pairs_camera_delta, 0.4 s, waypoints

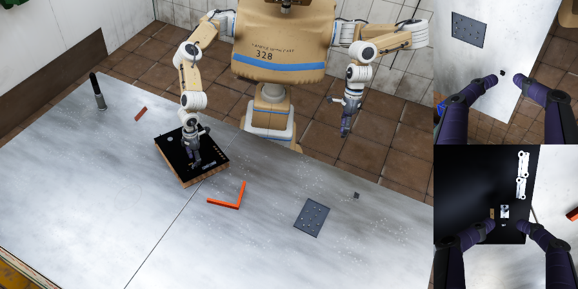R -96 61 1511, 3 69 72, 52 60 -60, 28, tips 0 -22 146, 0 22 147. L 476 -47 1382, -5 84 54, 21 -52 83, 19, tips 0 18 146, 0 -18 147. Base. Camera 1270, 0 -66 -75

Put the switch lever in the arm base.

R: position x=-1 y=+0 z=+1 rotation rx=+0.8 ry=-0.2 rz=+0.2 grip=+1 thumb thumb_x=+0 thumb_y=+0 thumb_z=+0 index index_x=+0 index_y=+1 index_z=+0 | L: position x=-2 y=-1 z=+0 rotation rx=-0.3 ry=+0.4 rz=+0.2 grip=-1 index index_x=+0 index_y=+0 index_z=+0 | base forward=+2 left=+7 turn_left=-1.3
